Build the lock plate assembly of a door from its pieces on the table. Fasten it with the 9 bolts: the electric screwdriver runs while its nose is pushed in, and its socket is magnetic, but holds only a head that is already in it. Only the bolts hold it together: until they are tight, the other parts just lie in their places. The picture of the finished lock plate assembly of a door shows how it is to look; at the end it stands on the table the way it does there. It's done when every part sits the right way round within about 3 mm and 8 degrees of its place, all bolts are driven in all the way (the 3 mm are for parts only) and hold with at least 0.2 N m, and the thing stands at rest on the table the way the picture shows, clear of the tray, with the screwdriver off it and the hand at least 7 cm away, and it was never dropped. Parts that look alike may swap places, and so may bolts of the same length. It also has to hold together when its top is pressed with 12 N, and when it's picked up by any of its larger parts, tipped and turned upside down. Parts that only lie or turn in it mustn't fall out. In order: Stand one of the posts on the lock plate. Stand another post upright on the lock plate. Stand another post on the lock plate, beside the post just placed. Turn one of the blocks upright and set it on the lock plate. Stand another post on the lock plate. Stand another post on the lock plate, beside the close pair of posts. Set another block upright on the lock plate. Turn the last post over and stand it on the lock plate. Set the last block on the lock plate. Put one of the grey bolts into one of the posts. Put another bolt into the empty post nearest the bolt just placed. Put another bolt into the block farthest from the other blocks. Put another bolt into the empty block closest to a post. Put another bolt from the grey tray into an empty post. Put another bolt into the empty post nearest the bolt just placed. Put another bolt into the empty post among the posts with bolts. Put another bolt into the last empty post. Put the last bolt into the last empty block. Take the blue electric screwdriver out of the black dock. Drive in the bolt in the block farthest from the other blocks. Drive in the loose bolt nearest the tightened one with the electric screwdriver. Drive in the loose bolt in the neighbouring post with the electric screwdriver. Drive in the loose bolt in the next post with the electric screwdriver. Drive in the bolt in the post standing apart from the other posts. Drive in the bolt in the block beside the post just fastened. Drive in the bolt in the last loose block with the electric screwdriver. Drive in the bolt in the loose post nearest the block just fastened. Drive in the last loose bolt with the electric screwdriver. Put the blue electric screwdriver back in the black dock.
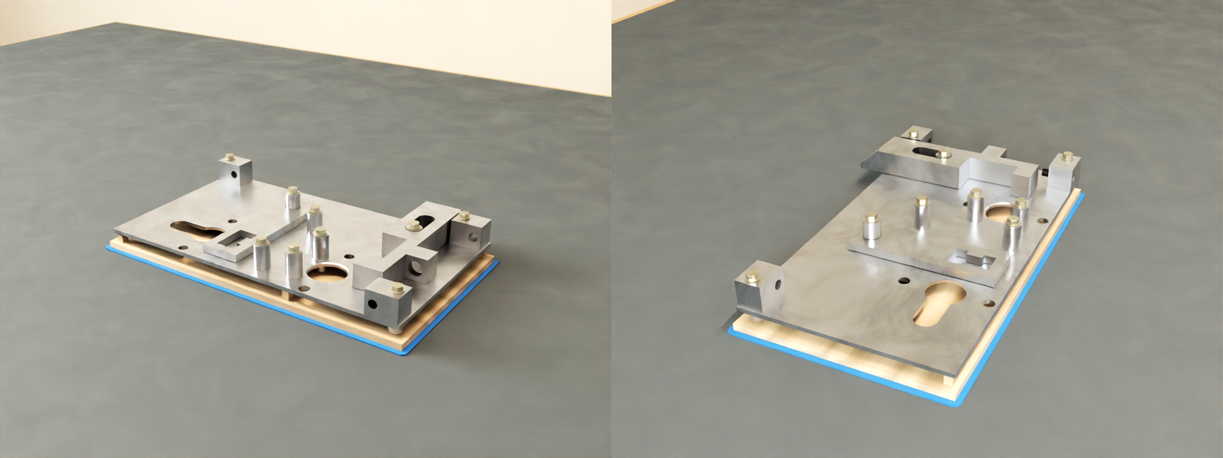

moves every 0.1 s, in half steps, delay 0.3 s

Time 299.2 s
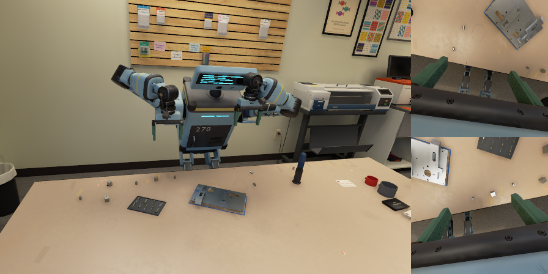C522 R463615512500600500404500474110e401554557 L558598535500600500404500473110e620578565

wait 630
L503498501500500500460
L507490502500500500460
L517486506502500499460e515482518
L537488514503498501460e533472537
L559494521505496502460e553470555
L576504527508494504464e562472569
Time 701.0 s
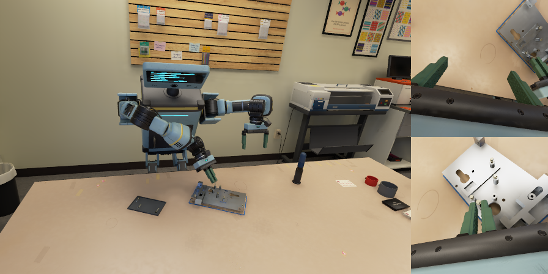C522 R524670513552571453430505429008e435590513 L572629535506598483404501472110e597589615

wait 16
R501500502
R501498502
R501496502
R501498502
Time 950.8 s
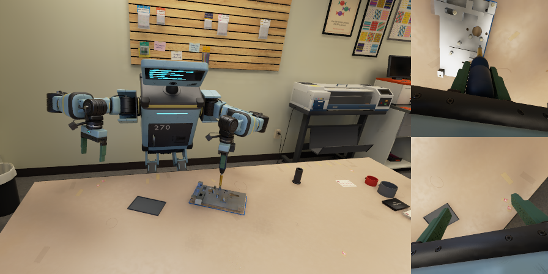C522 R386630484491598485414500550110e327586535 L531645511499600500525500597034e581604568

L500502500
hold
L500502500
hold
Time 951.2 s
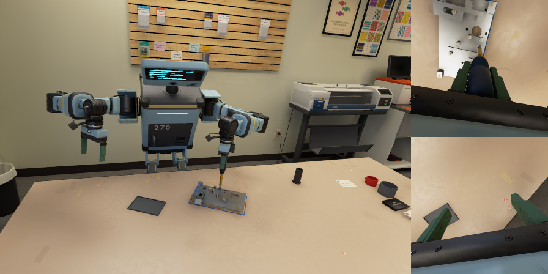C522 R386630484491598485414500550110e327586535 L532645511499600500525501597034e581605569

L500498500
hold
hold
hold
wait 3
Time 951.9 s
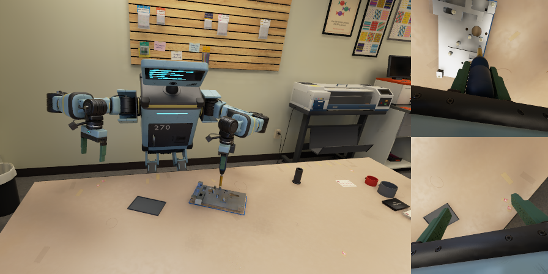C522 R386630484491598485414500550110e327586535 L532646511499600500525500597034e581605569

hold
L498502501
L498508501
L498514501
hold
L499510503
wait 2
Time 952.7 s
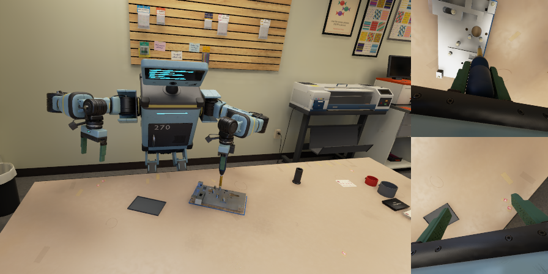C522 R386629484491598485414500550110e327586535 L531647511500600500525500597034e581605569

L500510500
L500510500
L500510500
L500510500
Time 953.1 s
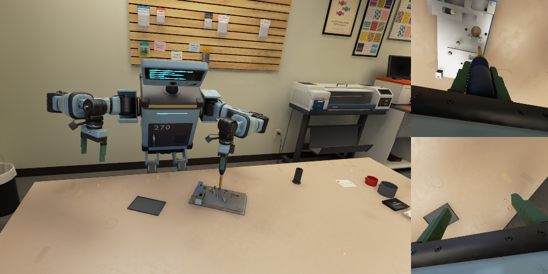C522 R386630484491598485414500550110e327586535 L531647512500600500525500597034e581605569

L500512500
hold
hold
hold
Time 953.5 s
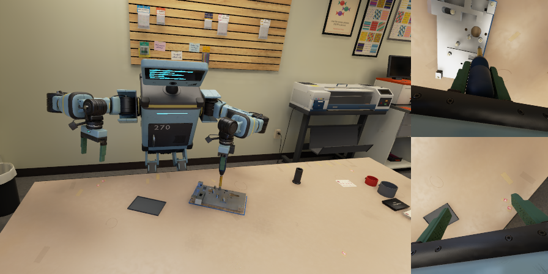C522 R386629484491598485414500550110e327586535 L531647512500600500525500597034e582606569

hold
Le493540498
hold
hold
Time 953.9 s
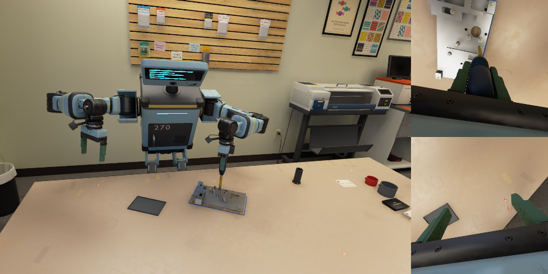C522 R386629484491598485414500550110e327586535 L531647512500600500525500597034e582606569

L500510500
hold
L500512500
hold
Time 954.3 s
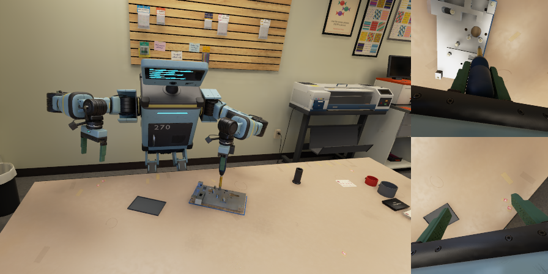C522 R386630484491598485414500550110e327586535 L531648512500600500525500597034e581610569

hold
L500510500
hold
L500512500
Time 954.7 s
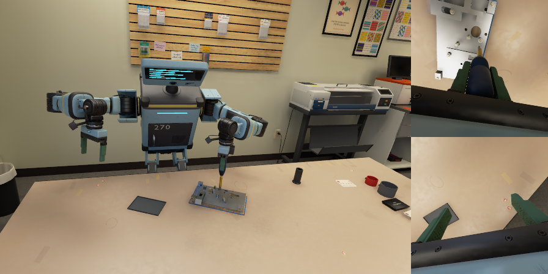C522 R386629484491598485414500550110e327586535 L531648512500600500525500597034e581610569

hold
hold
hold
L500512500
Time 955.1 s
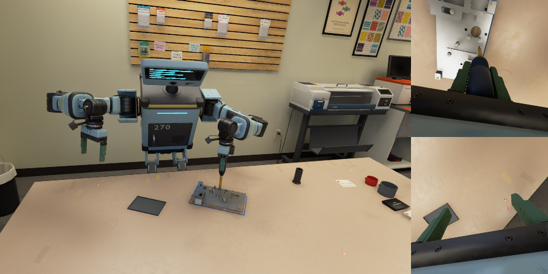C522 R386629484491598485414500550110e327586535 L531648512500600500525500597034e581611569

hold
hold
hold
hold
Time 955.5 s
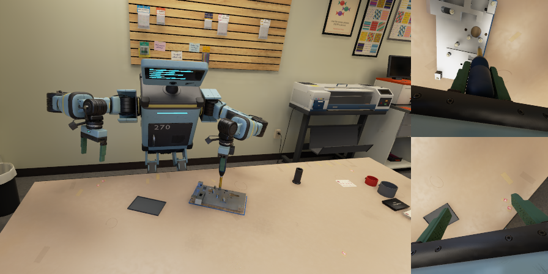C522 R386629484491598485414500550110e327586535 L531648512500600500525500597034e581611569

L500512500
hold
hold
hold
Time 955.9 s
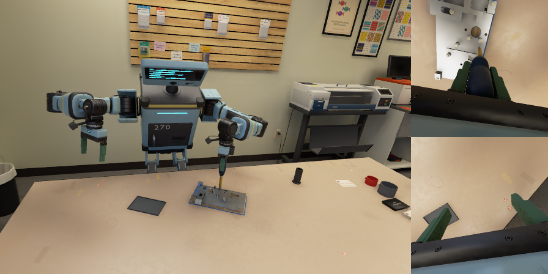C522 R386629484491598485414500550110e327586535 L531649512499600500525500597034e581611569

hold
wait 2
Le489548498
hold
hold
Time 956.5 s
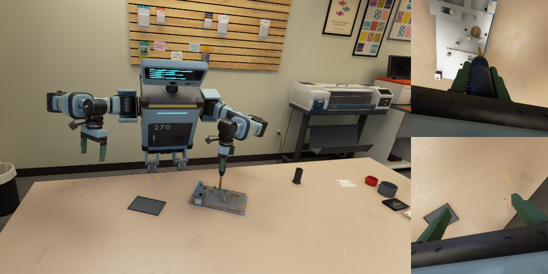C522 R386629484491598485414500550110e327586535 L531649512500600500525500597034e581611569

L500510500
L500502500
L502488499e505484502
L510468503e513458506
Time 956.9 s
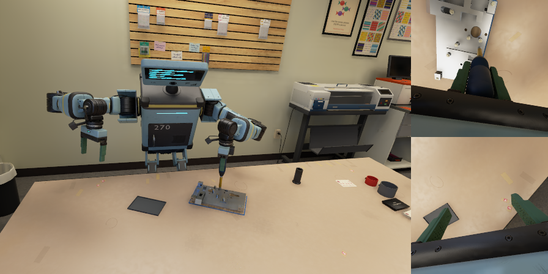C522 R386629484491598485414500550110e327586535 L531649512500600500525500597034e579616568

L520448507500498500500e519438512
L542438516500494500500e530426529
L565446525500492500500e539428552
L585456528500490500500
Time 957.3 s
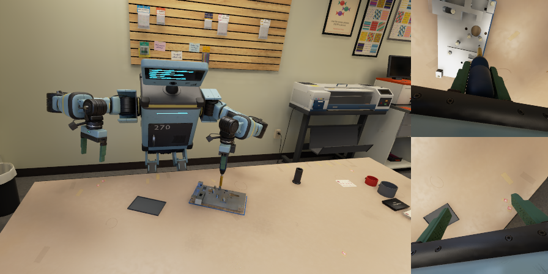C522 R386630484491598485414500550110e327586535 L533644512499600500525500597034e580612569

L594462529500488500500
L599470529500486500500
L601472530500486500500e527486565
Re500502500 L599474529500486500500
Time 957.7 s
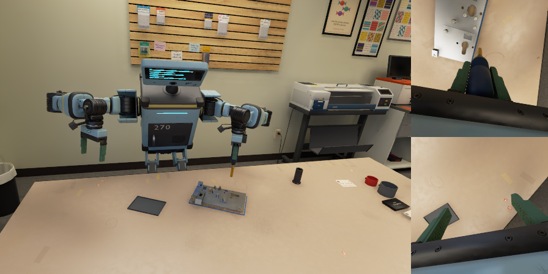C522 R386629484491598485414500550110e327586535 L548634517499600500519501598034e587599578

L594478529500486500500e517492551
L594482529502486499500
L599478529499486498500
L599492531499486498500
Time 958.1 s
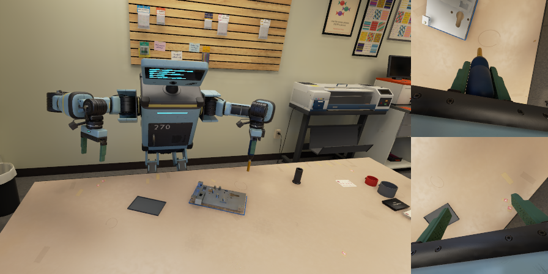C522 R386630484491598485414500550110e327586535 L569628524499600500508500600034e593597592

L599494531500486500500
L597496532500486500500
L598498534500486500500
L599496535499486498500
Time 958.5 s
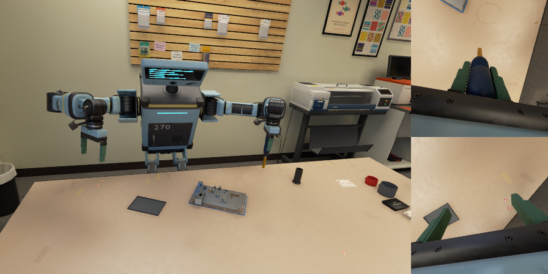C522 R386630484491598485414500550110e327586535 L590625530499600499498501600034e596596602

L599494535499486498500
L596496532499486498500
L592500529502486499500
L591504526502488499500
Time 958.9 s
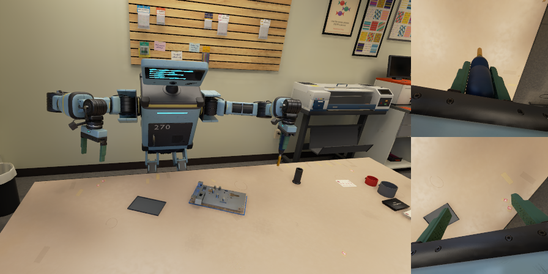C522 R386629484491598485414500550110e327586535 L612625538499600499487500599034e597597608

L591508526499490498500
L584514524499490498500e497490486
L569516519499492498500
L545516511
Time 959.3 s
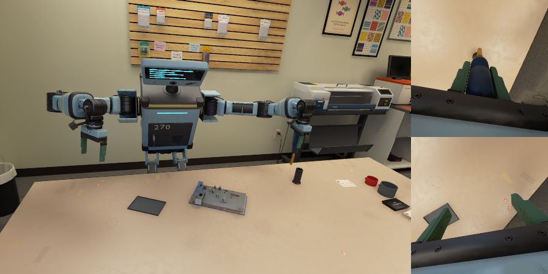C522 R386629484491598485414500550110e327586535 L632626544498600500478499597034e597596608

L524516506
L509508501
hold
hold
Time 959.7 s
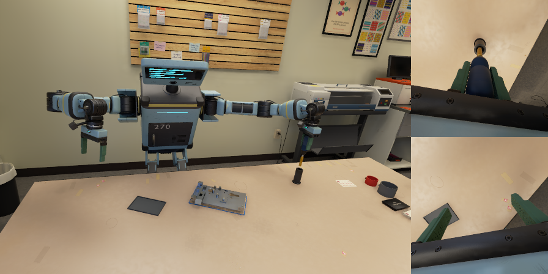C522 R386630484491598485414500550110e327586535 L645629548499600500473500596034e597595605

hold
hold
hold
hold
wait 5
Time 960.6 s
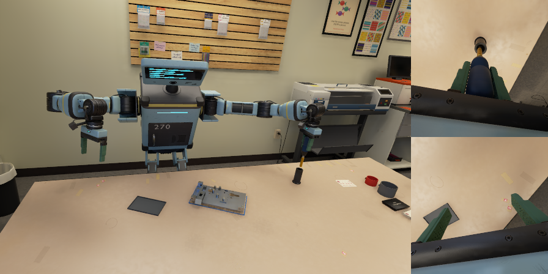C522 R386629484491598485414500550110e327586535 L646630548499600500473500596034e596595604

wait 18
L501502502
L502506506
L503514507
L502522506
L501534504
L501544504
L501548502
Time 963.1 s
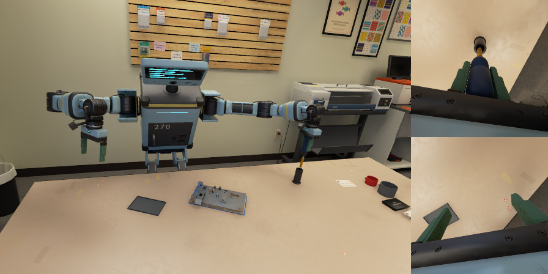C522 R386629484491598485414500550110e327586535 L646632549499600500473500596034e597596605

L499548498
L499542498
L500536500
L501528502
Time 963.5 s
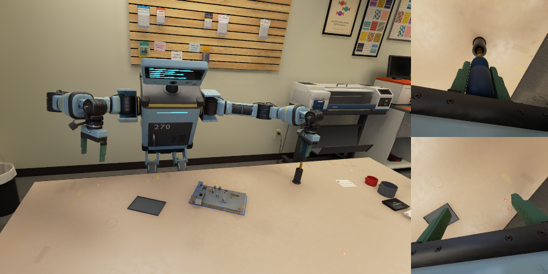C522 R386629484491598485414500550110e327586535 L647641550500600500473500596034e597599608

L501520502
L501508502
hold
hold
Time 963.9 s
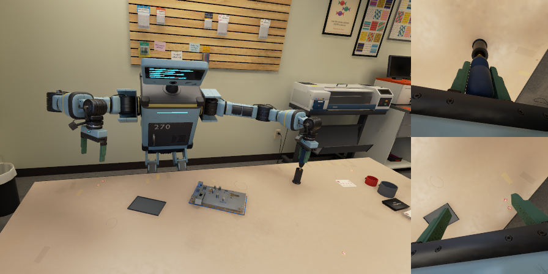C522 R386629484491598485414500550110e327586535 L647650550499600500473500596034e597601608

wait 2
L500500500
L497504499
L497508499
L498508501
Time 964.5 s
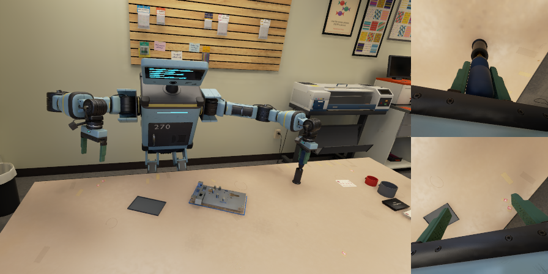C522 R386629484491598485414500550110e327586535 L647651550499600500473500596034e597602609

L498506501
L497504499
L499504498
L499504498
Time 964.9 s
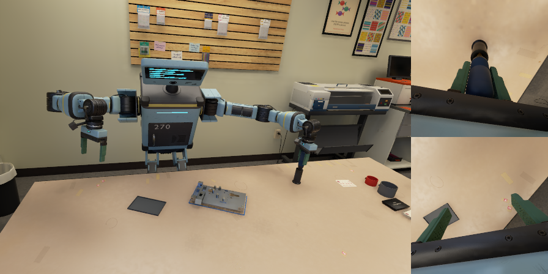C522 R386630484491598485414500550110e327586535 L646653550499600500473500596034e597602609

hold
L498502501
L498504501
L500504500
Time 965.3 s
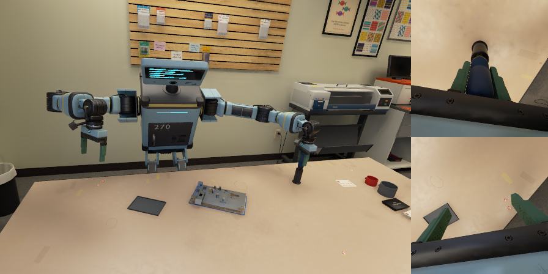C522 R386630484491598485414500550110e327586535 L646654549499600500473500596034e597603609

L500504500
L501504502
L500498500
hold
